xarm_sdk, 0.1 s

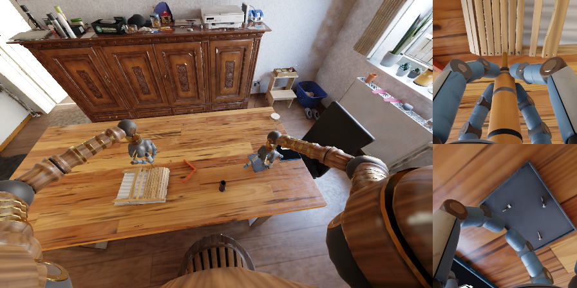R 627 -432 34, 0 -1 -100, 99 16 0, 9, tips 0 -14 163, 146 0 158, 0 14 163, -145 0 159. L 674 334 183, 1 0 -100, -63 77 -1, 28, tips 0 23 178, 23 -1 179, 0 -24 179, -24 0 179. Base. Camera 112 -11 991, 61 -9 -79, -14 -99 0
right.set_servo_cartesian([627.4, -432.1, 34.0, -179.7, 0.8, 99.1])
right.set_gripper_position(40)
right.move_thumb(0.0, -14.3, 162.7)
right.move_index(145.7, 0.0, 157.5)
right.move_middle(0.3, 14.4, 162.9)
right.move_ring(-144.6, -0.1, 158.9)
left.set_servo_cartesian([673.9, 334.3, 183.4, -179.6, 0.1, -140.6])
left.set_gripper_position(120)
left.move_thumb(0.0, 23.0, 178.1)
left.move_index(22.8, -0.6, 178.8)
left.move_middle(-0.2, -24.2, 179.0)
left.move_ring(-24.4, 0.0, 178.9)
base.move(0.0, 0.0, 0.0)

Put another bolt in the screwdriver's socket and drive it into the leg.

right.set_servo_cartesian([627.5, -432.1, 34.0, -179.7, 0.8, 99.1])
right.set_gripper_position(41)
right.move_thumb(0.0, -14.4, 162.9)
right.move_index(145.9, 0.0, 157.4)
right.move_middle(0.3, 14.8, 163.3)
right.move_ring(-146.5, -0.2, 157.6)
left.set_servo_cartesian([673.6, 334.5, 182.0, -179.7, 0.0, -140.6])
left.set_gripper_position(110)
left.move_thumb(0.0, 23.0, 177.6)
left.move_index(21.3, -1.1, 178.3)
left.move_middle(-0.2, -22.8, 178.7)
left.move_ring(-22.7, 0.0, 178.4)
base.move(0.0, -0.1, 0.0)
